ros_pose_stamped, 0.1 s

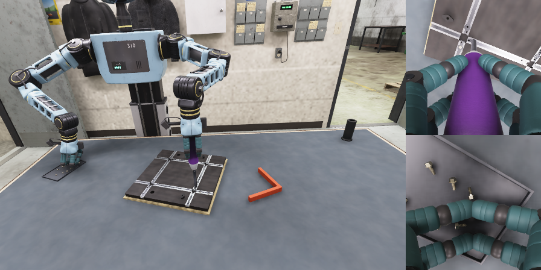R 361 -263 -1, 3 -19 -98, -99 -17 0, 0, tips 19 -6 108, 19 5 107, -19 5 108, -19 -5 108. L 558 320 168, 0 -1 -100, -99 -11 0, 9, tips 20 12 129, 19 -13 129, -19 -9 128, -19 10 129. Base. Camera 1162 385 548, -89 -4 -46, -2 100 -5
right_pose: {position: {x: 0.3607, y: -0.2625, z: -0.0010}, orientation: {x: 0.760, y: -0.643, z: 0.073, w: 0.062}}
right_gripper: {position: 0.0000}
right_thumb: {thumb_x: 0.0186, thumb_y: -0.0056, thumb_z: 0.1083}
right_index: {index_x: 0.0186, index_y: 0.0048, index_z: 0.1075}
right_middle: {middle_x: -0.0186, middle_y: 0.0048, middle_z: 0.1077}
right_ring: {ring_x: -0.0186, ring_y: -0.0053, ring_z: 0.1081}
left_pose: {position: {x: 0.5575, y: 0.3204, z: 0.1681}, orientation: {x: 0.746, y: -0.666, z: 0.002, w: 0.004}}
left_gripper: {position: 0.0094}
left_thumb: {thumb_x: 0.0199, thumb_y: 0.0125, thumb_z: 0.1291}
left_index: {index_x: 0.0186, index_y: -0.0131, index_z: 0.1293}
left_middle: {middle_x: -0.0186, middle_y: -0.0090, middle_z: 0.1285}
left_ring: {ring_x: -0.0186, ring_y: 0.0102, ring_z: 0.1286}
base: {forward: 0.0000, left: 0.0000, turn_left: 0.000}

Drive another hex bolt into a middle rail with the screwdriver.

right_pose: {position: {x: 0.3611, y: -0.2623, z: -0.0014}, orientation: {x: 0.760, y: -0.643, z: 0.073, w: 0.062}}
right_gripper: {position: 0.0002}
right_thumb: {thumb_x: 0.0186, thumb_y: 0.0007, thumb_z: 0.1035}
right_index: {index_x: 0.0186, index_y: -0.0047, index_z: 0.0997}
right_middle: {middle_x: -0.0186, middle_y: -0.0052, middle_z: 0.0997}
right_ring: {ring_x: -0.0186, ring_y: 0.0044, ring_z: 0.1008}
left_pose: {position: {x: 0.5576, y: 0.3201, z: 0.1634}, orientation: {x: 0.745, y: -0.667, z: 0.001, w: 0.005}}
left_gripper: {position: 0.0000}
left_thumb: {thumb_x: 0.0187, thumb_y: 0.0010, thumb_z: 0.1239}
left_index: {index_x: 0.0196, index_y: 0.0060, index_z: 0.1205}
left_middle: {middle_x: -0.0186, middle_y: 0.0073, middle_z: 0.1197}
left_ring: {ring_x: -0.0186, ring_y: -0.0062, ring_z: 0.1201}
base: {forward: 0.0000, left: -0.0001, turn_left: 0.000}
